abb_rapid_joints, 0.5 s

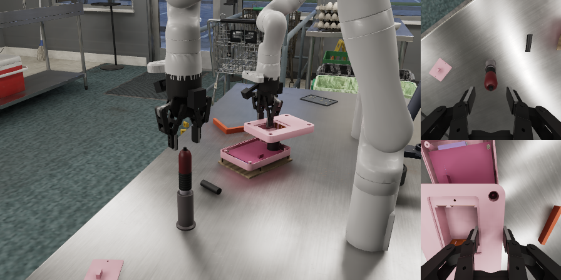R joints 39 28 2 109 -1 43 15, 388 -78 118, 0 0 -100, 78 -63 0, 39. L joints -1 19 15 98 -6 63 48, 472 415 233, 1 -1 -100, -50 -87 0, 55. Camera 152 1186 579, 29 -87 -39, -95 -32 0
T_ROB_R: MoveAbsJ [38.9,28.2,2.1,108.9,-1.3,43.1,15.0], vmax, fine, tool0;
T_ROB_R: g_MoveTo 38.9;
T_ROB_L: MoveAbsJ [-1.0,19.2,15.1,98.0,-6.1,63.3,47.9], vmax, fine, tool0;
T_ROB_L: g_MoveTo 55.4;

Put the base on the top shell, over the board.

T_ROB_R: MoveAbsJ [47.4,32.2,-0.6,103.3,0.2,44.4,10.5], vmax, fine, tool0;
T_ROB_R: g_MoveTo 30.6;
